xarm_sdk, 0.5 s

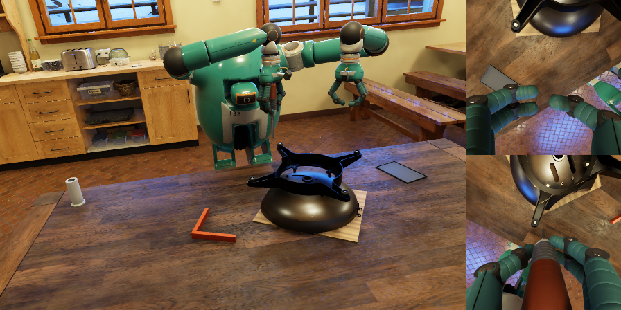R 415 45 285, 2 0 -100, 55 -84 1, 18, tips 0 -18 146, 12 16 146, -12 18 146. L 438 300 268, -1 0 -100, -64 -77 1, 13, tips 0 15 129, 12 -15 131, -12 -14 130. Base. Camera 1477 -237 614, -91 11 -41, 16 98 -8
right.set_servo_cartesian([415.4, 44.9, 285.0, 179.3, -0.9, 33.3])
right.set_gripper_position(122)
right.move_thumb(0.0, -18.5, 145.6)
right.move_index(11.5, 15.9, 146.2)
right.move_middle(-11.5, 17.6, 146.5)
left.set_servo_cartesian([438.1, 300.0, 268.4, 179.7, 0.2, -40.1])
left.set_gripper_position(85)
left.move_thumb(0.0, 15.4, 129.0)
left.move_index(11.5, -14.5, 130.5)
left.move_middle(-11.5, -14.0, 130.0)
base.move(0.0, 0.0, 0.0)

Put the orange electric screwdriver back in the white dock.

right.set_servo_cartesian([408.7, -62.6, 287.2, 179.4, -0.4, 19.3])
right.set_gripper_position(20)
right.move_thumb(0.0, 2.6, 136.6)
right.move_index(11.5, 2.7, 141.2)
right.move_middle(-11.5, 1.5, 140.4)
left.set_servo_cartesian([438.2, 299.8, 268.2, 179.7, 0.2, -40.1])
left.set_gripper_position(86)
left.move_thumb(0.0, 14.8, 129.1)
left.move_index(11.5, -14.9, 130.5)
left.move_middle(-11.5, -13.4, 130.0)
base.move(0.1, 0.0, 0.0)
